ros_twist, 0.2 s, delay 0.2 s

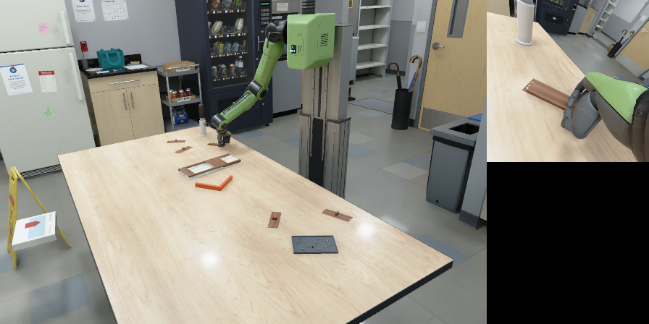R 247 -463 -2, 8 -16 -98, -91 -42 0, 0, tips 18 38 106, 19 55 107, 7 45 63, -10 43 56. Base. Camera 1510 1160 778, -61 -69 -40, -74 67 -4

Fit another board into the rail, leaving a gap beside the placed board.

twist: {linear: {x: 0.000, y: -0.001, z: 0.060}, angular: {x: -0.09, y: -0.01, z: 0.05}}
gripper: {position: 0.000}
thumb: {thumb_x: 0.000, thumb_y: 0.000, thumb_z: 0.000}
index: {index_x: 0.000, index_y: 0.000, index_z: 0.000}
middle: {middle_x: 0.000, middle_y: 0.000, middle_z: 0.000}
ring: {ring_x: 0.000, ring_y: 0.000, ring_z: 0.000}
cmd_vel: {linear: {x: 0.000, y: 0.000}, angular: {z: 0.00}}
